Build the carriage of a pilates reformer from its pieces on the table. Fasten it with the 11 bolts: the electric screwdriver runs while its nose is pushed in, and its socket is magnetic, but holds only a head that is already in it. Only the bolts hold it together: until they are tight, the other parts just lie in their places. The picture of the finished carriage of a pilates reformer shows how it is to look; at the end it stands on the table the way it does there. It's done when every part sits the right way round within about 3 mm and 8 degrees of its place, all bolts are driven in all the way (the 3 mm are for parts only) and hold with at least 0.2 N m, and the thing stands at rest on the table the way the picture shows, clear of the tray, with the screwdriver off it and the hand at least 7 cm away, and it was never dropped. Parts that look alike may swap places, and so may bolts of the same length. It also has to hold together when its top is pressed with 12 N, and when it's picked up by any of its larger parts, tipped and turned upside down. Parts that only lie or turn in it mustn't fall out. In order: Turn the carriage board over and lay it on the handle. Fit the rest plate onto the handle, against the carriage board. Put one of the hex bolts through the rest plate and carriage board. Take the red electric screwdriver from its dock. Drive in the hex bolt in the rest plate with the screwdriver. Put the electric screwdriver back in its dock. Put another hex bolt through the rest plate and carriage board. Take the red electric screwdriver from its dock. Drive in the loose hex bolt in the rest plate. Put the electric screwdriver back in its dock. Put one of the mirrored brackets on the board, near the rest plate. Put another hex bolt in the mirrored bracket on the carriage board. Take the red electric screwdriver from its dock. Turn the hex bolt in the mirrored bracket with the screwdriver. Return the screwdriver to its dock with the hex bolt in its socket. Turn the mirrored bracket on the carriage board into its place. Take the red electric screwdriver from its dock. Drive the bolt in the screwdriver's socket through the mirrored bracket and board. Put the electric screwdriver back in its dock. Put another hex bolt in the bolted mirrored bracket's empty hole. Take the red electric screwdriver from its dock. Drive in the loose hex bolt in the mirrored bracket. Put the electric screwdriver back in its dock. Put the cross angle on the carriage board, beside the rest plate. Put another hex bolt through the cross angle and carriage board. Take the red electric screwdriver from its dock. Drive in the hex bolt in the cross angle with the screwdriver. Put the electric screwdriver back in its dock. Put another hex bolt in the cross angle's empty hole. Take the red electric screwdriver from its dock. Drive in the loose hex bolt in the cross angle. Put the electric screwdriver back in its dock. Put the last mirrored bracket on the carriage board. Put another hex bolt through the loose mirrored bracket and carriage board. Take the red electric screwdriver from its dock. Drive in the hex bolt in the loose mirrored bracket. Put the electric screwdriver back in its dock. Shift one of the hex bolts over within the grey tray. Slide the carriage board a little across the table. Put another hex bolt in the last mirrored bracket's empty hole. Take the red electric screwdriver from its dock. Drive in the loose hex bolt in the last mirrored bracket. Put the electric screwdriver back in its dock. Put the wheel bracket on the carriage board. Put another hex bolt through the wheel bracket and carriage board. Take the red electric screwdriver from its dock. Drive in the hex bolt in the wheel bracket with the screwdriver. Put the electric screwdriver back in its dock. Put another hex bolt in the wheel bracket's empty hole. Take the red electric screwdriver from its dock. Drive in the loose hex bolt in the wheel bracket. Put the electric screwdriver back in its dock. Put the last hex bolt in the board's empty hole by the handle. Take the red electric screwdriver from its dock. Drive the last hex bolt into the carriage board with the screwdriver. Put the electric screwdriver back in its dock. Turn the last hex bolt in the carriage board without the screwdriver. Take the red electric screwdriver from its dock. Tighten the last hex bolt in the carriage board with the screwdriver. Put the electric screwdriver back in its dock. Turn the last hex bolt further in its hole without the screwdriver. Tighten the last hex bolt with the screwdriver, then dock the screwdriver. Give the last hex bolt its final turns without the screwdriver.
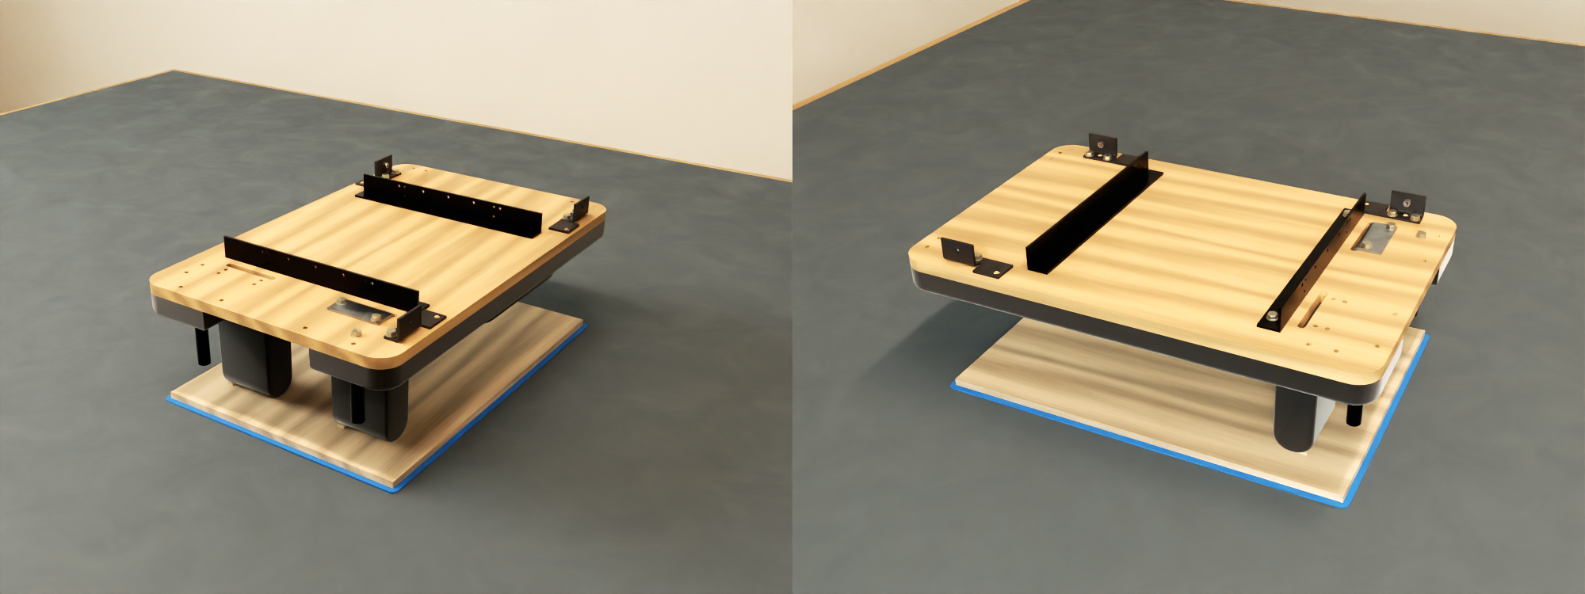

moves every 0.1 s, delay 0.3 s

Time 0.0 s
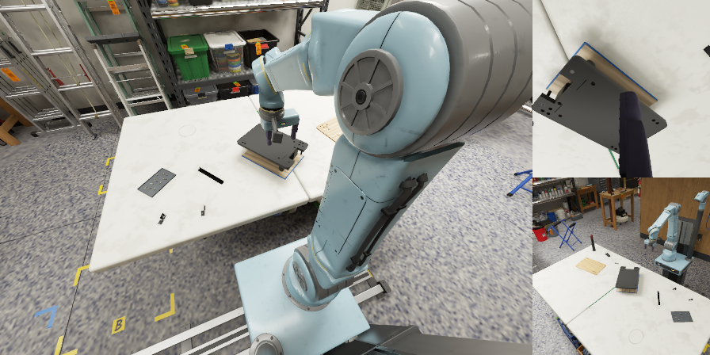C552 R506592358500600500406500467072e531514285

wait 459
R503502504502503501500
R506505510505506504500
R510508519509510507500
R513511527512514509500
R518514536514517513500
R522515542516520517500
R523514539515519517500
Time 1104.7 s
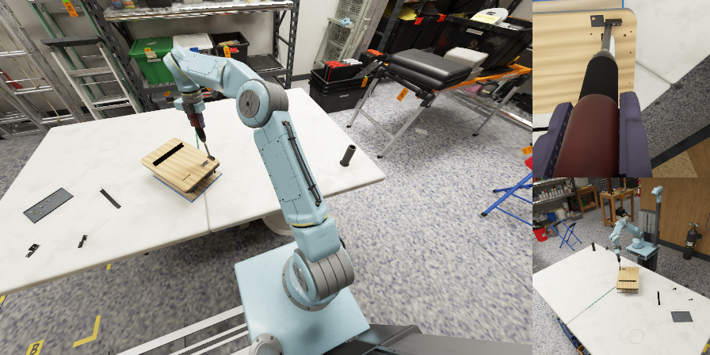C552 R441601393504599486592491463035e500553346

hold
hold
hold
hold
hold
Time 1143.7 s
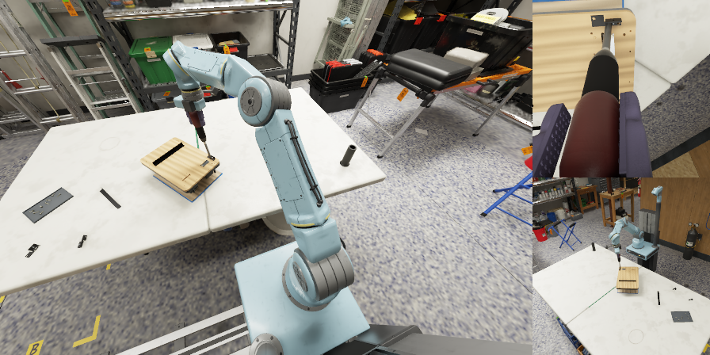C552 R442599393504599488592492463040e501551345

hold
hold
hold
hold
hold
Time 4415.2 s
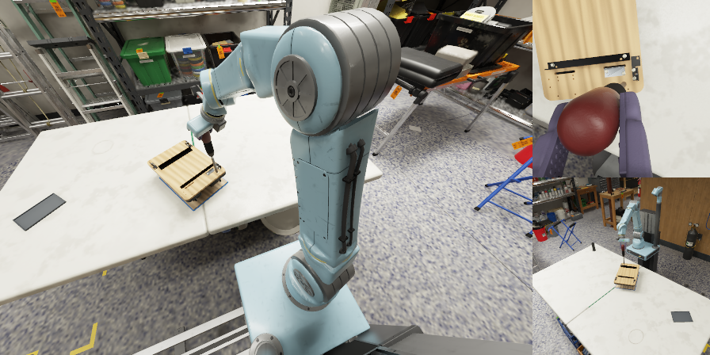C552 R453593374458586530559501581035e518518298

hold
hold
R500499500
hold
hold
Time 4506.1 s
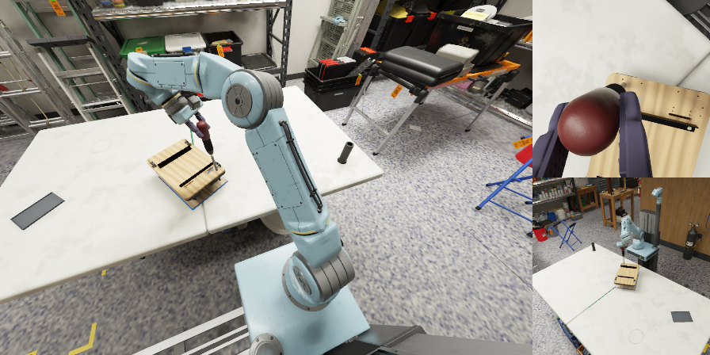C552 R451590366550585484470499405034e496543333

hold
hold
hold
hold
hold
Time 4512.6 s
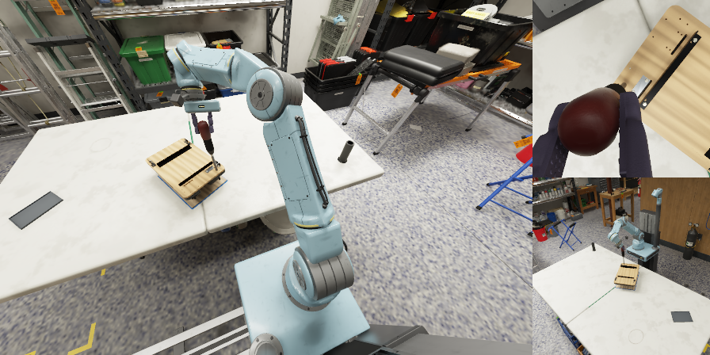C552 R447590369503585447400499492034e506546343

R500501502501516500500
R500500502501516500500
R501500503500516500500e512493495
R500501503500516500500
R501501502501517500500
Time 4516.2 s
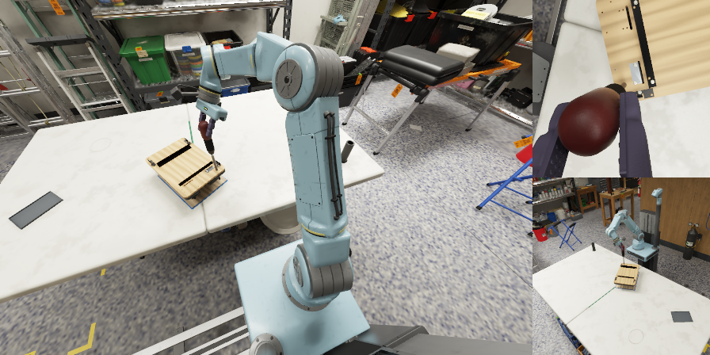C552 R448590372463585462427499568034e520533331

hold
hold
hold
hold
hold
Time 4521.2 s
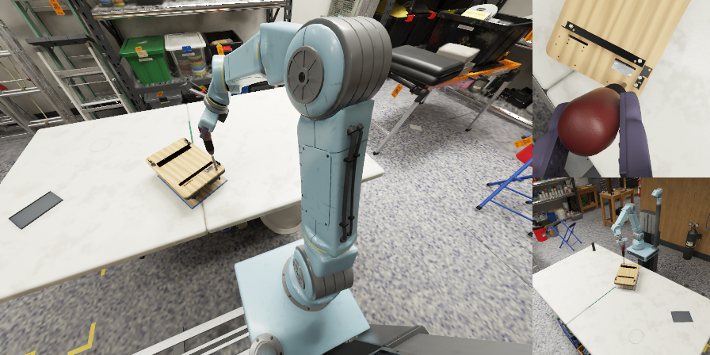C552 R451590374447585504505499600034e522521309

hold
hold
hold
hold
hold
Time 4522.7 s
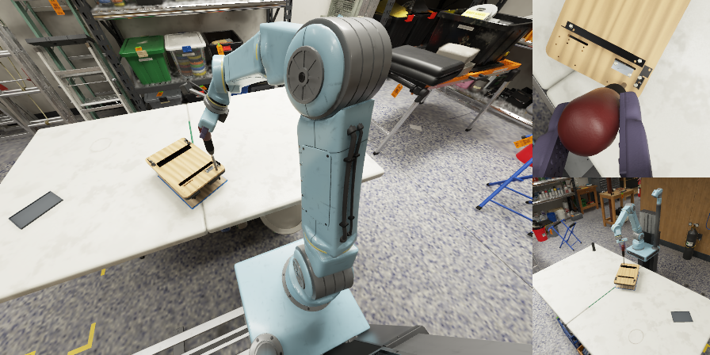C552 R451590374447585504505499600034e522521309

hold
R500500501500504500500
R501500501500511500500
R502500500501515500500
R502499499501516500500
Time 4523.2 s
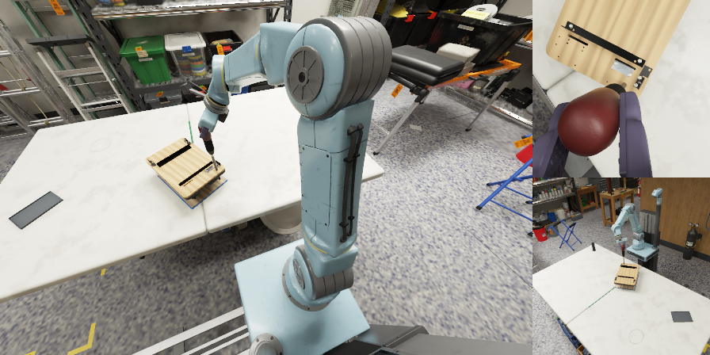C552 R451590374447585504505499600034e522521309

R503499500501516500500
R503499499501516500500
R503499499501516500500
R503499499501517500500
R503500499500517500500
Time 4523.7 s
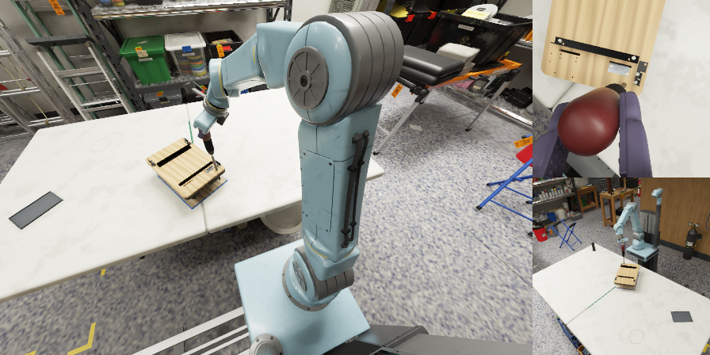C552 R452590374450585517531499595034e522519303

R503500499501516500500
R502500499501516500500
R502499499500516499500
R502499499500514500500
R502499499501510500500
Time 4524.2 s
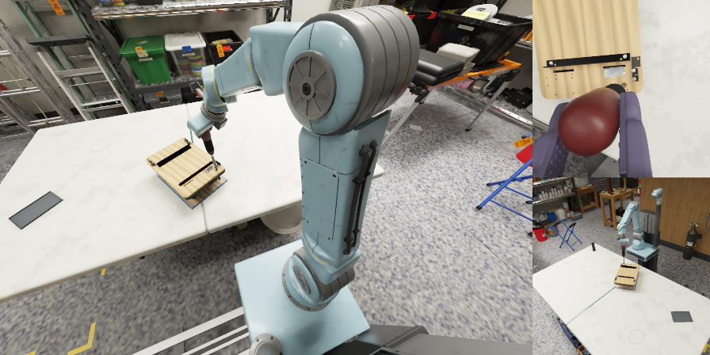C552 R453590373457584532559499581034e521517296

R501499499501506500500
R501500500500505499500
R501500500500505499500e494500496
R501500500500505500500e491500493
R501499499501504499500
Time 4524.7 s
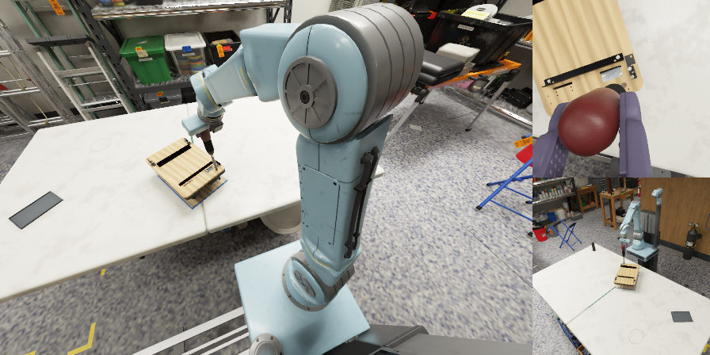C552 R454590373465584541575499566034e520517293

hold
R501499500500501500500
hold
hold
hold
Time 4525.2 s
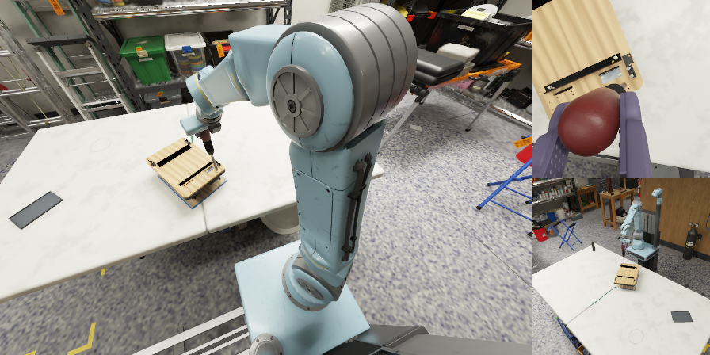C552 R454590372469584543580499560034e517517291

hold
hold
hold
hold
hold
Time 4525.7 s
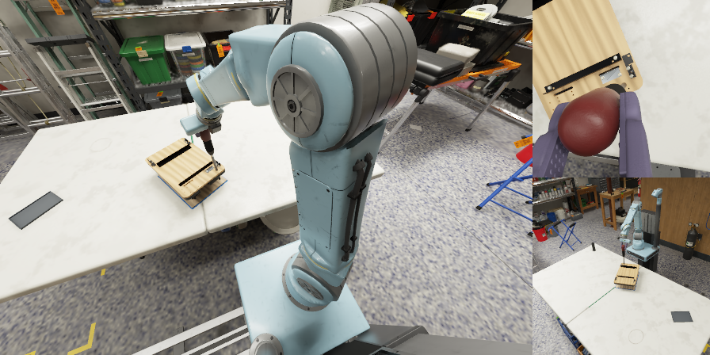C552 R454590372469585543580499560034e517517291

hold
hold
hold
hold
hold
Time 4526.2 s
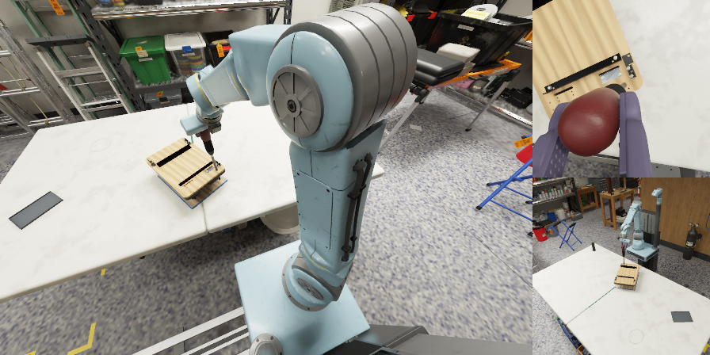C552 R454590372469585543580499560034e517517291

hold
hold
hold
hold
hold
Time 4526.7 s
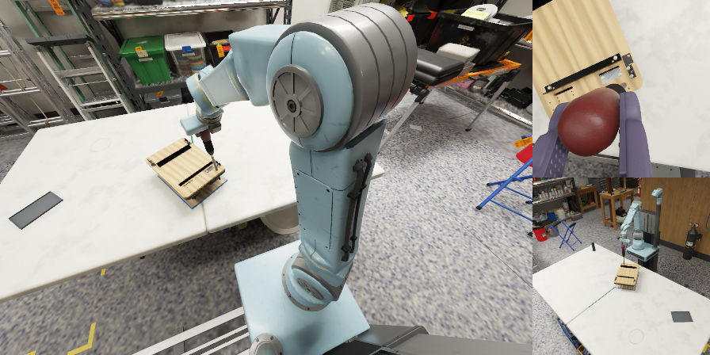C552 R454590372469585543580499560034e517517291

hold
hold
hold
hold
hold
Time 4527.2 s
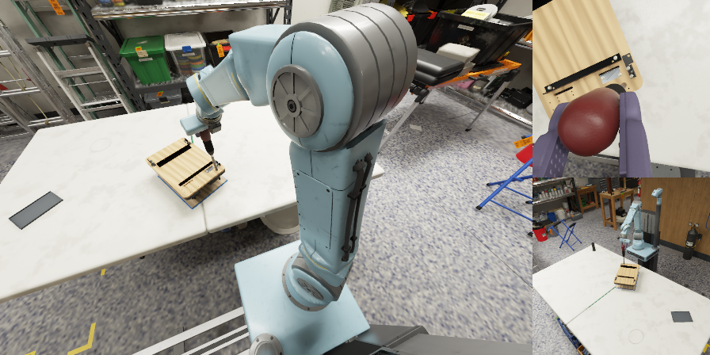C552 R454590372469585543580499560034e517517291

hold
hold
hold
hold
hold
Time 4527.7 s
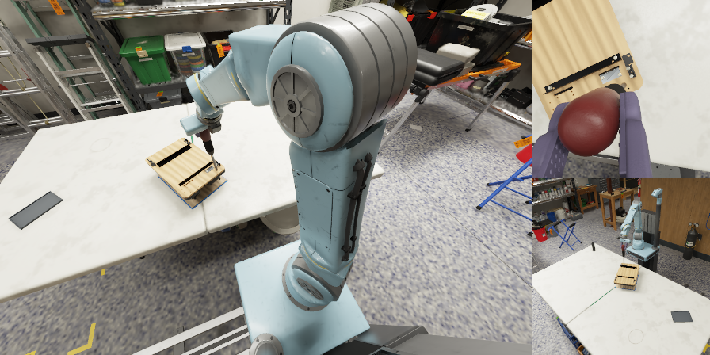C552 R454590372469585543580499560034e517517291

hold
hold
hold
hold
hold
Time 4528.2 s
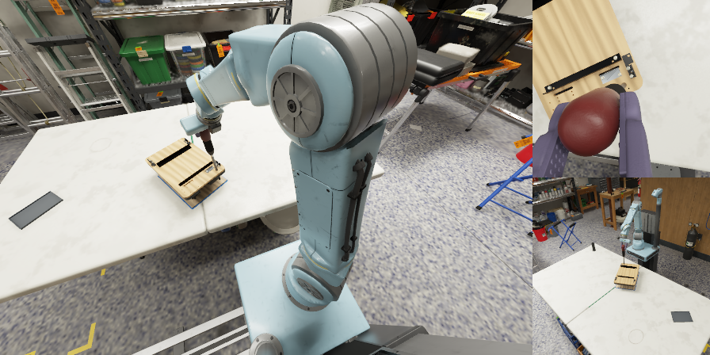C552 R454590372469585543580499560034e517517291

hold
hold
hold
hold
hold
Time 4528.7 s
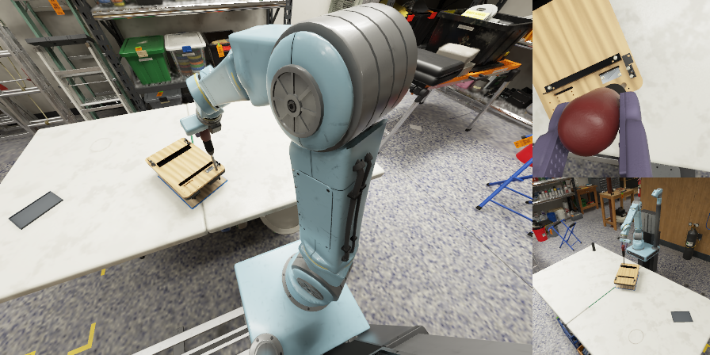C552 R454590372469585543580499560034e517517291

hold
hold
hold
hold
R500499500500499499500
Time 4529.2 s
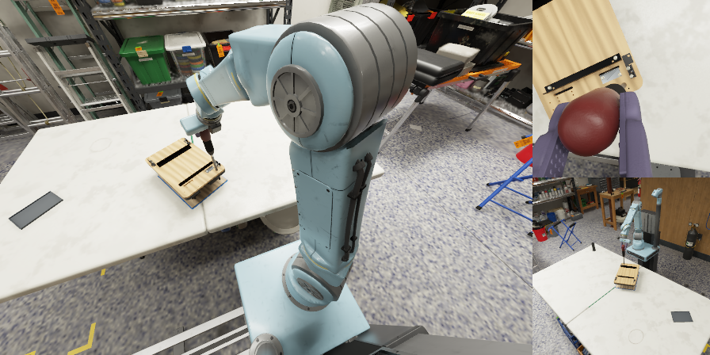C552 R454590372469585543580499560034e517517291

R500497501500497499500
R500497501500497500500
R500496501500497500500
R500495500
R500496500500499500500
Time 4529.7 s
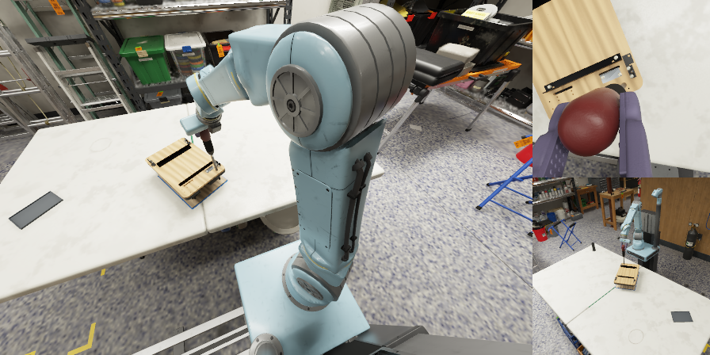C552 R454590372468585542579499561034e517517291

R500497499
R500497499
hold
hold
R500499500
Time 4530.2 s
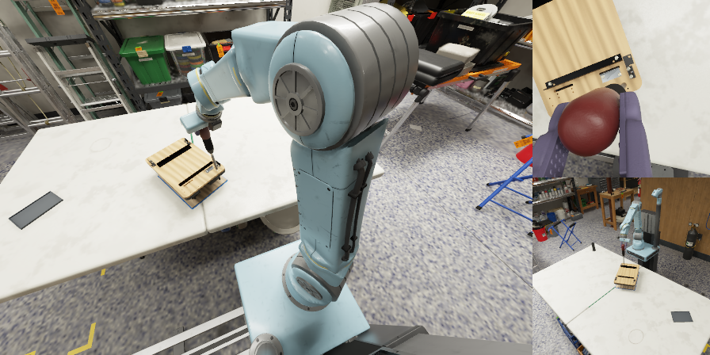C552 R454588373467585541577499564034e517517291

hold
hold
hold
hold
hold
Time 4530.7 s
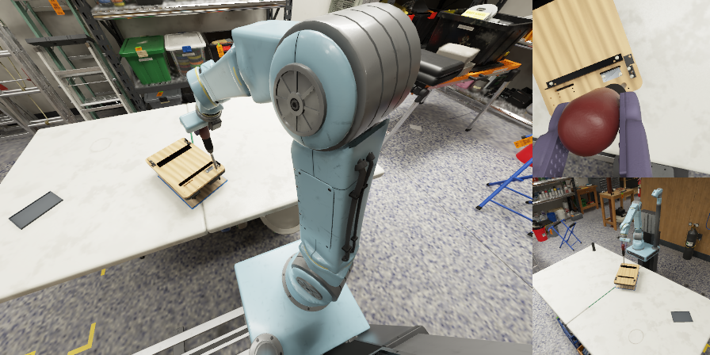C552 R454588373467585541577499564034e517517291

hold
hold
hold
hold
hold
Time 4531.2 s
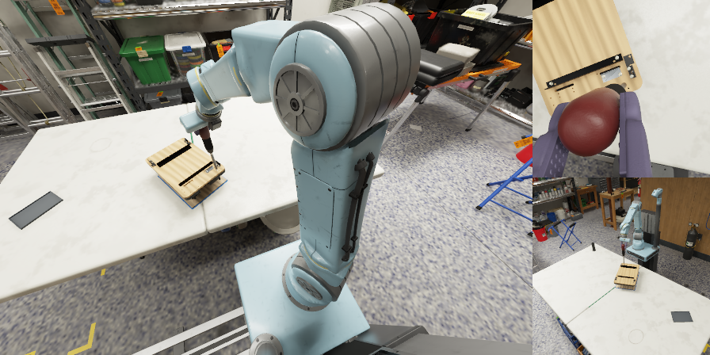C552 R454588373467585541577499564034e517517291

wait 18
R500499500500499501500
R500499500500495501500
R499498501500490500500
R498498502500483500500
R497498502500478500500
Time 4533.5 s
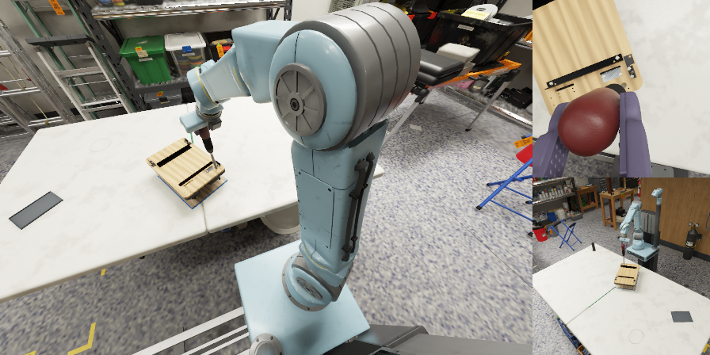C552 R454588373466585541577499564034e517517291

R497498502500475500500
R496498501500473501500
R496499502500472501500
R496498501500469500500
R495498500500466500500
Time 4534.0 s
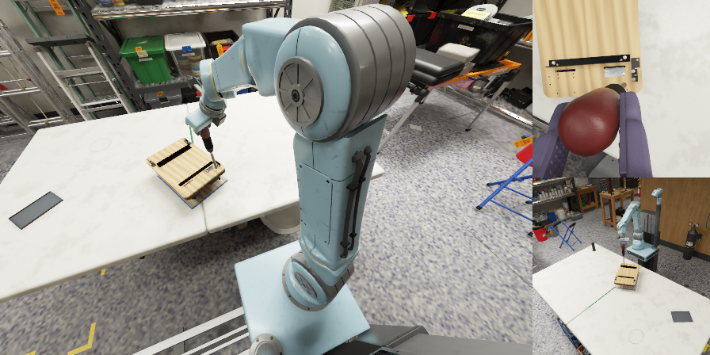C552 R453587373455585528551499586034e518517295

R495498501500464500500
R496499501500463500500
R496499499500463500500
R496499498500463500500
R495500498500464500500
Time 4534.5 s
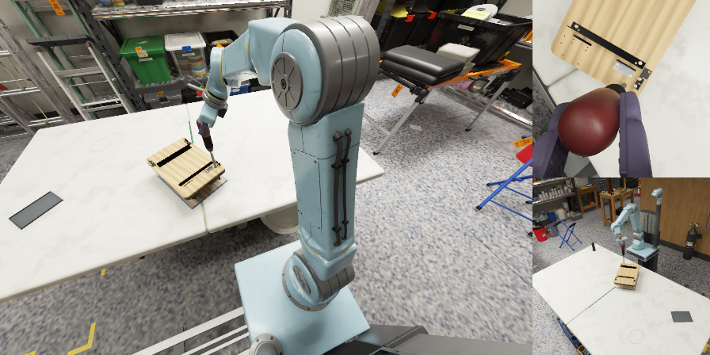C552 R450586374447585498493499600034e517521308

R495501497500463500500
R496501496500463500500
R497501496501464500500
R498501495501464500500
R498500494500463499500
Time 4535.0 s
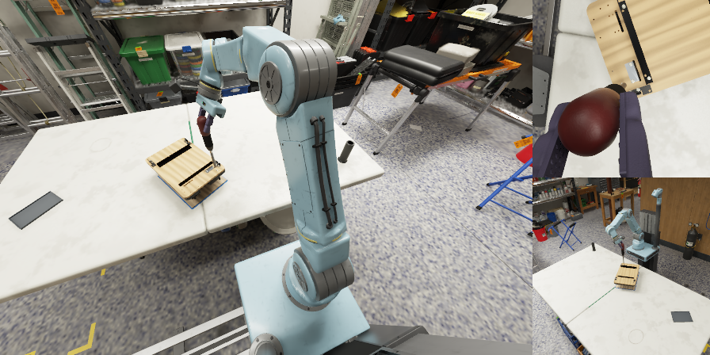C552 R448586373461585464430498572034e513530324

R499500495500463499500
R499501496501464500500
R500500496501464500500
R500500495501465499500
R501500496501465499500
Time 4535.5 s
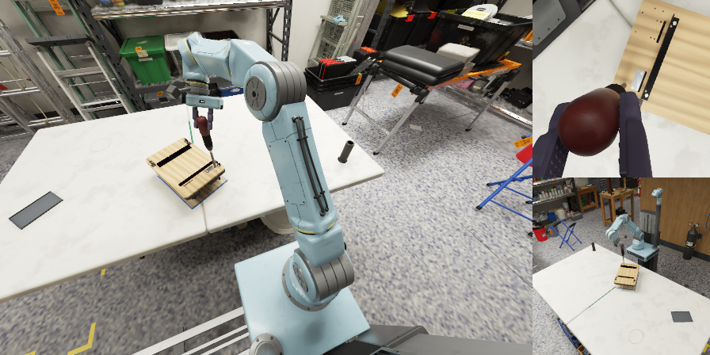C552 R447586370492585448401498511034e505541336

R502500496501464499500
R503500497501464499500
R504500497501463499500
R505499497501463499500
R504500498501463500500
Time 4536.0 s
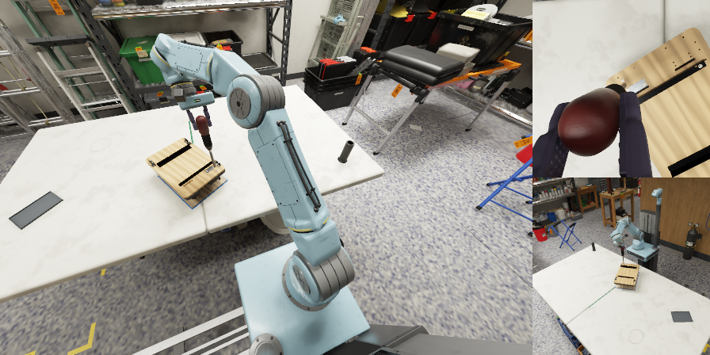C552 R448586369526586455416498447034e496547338

R504499499501464500500
R504498500501465500500
R503499500501468500500
R503499500501473500500e511490494
R502499500500481500500
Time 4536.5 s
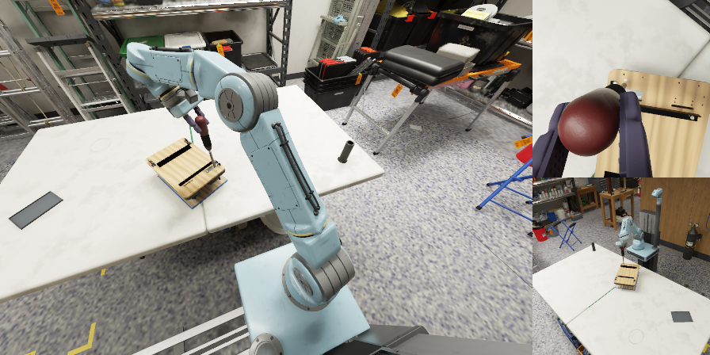C552 R450587368549586484470499405034e493542331

R502499500500488500500
R501499500501494500500
hold
hold
R500499500
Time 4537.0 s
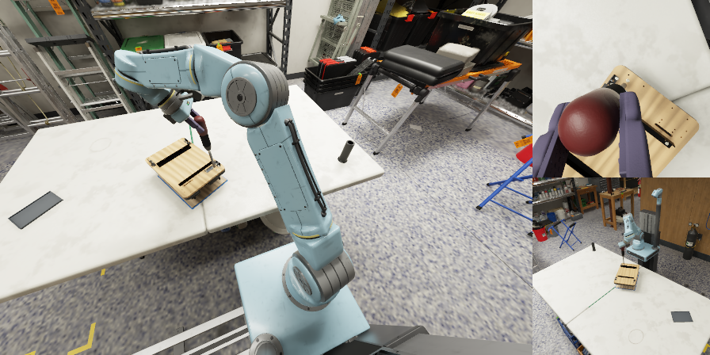C552 R451586368551586507514499401034e498537327

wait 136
R501499499
R503500496
R505501494500500499500
R504502495
R501502498
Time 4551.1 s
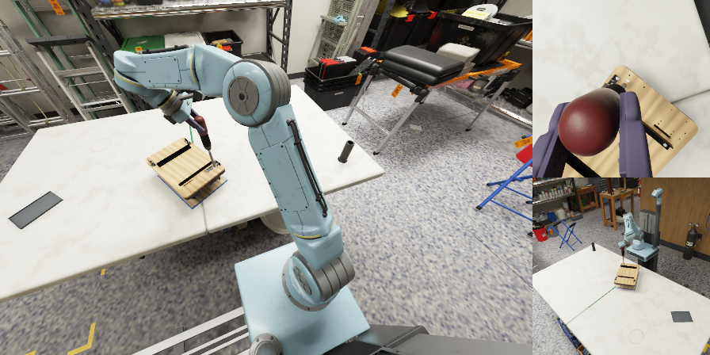C552 R452586367551586508516500401034e498537327

R500501500
R500501500
hold
hold
hold
